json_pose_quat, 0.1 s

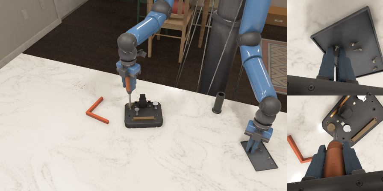R 559 -35 941, 1 0 -100, -25 97 0, 32. L 316 484 778, 21 7 -98, -30 95 0, 10. Base. Camera 1082 658 1674, -49 -55 -68, -75 66 0
{"right": {"position": [0.559, -0.035, 0.941], "rotation": [0.004, -0.128, 0.992, 0.002], "gripper": 0.032}, "left": {"position": [0.316, 0.484, 0.778], "rotation": [0.107, -0.153, 0.982, 0.017], "gripper": 0.010}, "base": [0.000, 0.000, 0.000]}

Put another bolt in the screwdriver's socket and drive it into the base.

{"right": {"position": [0.561, -0.035, 0.942], "rotation": [0.003, -0.128, 0.992, 0.002], "gripper": 0.000}, "left": {"position": [0.316, 0.484, 0.775], "rotation": [0.108, -0.153, 0.982, 0.016]}}
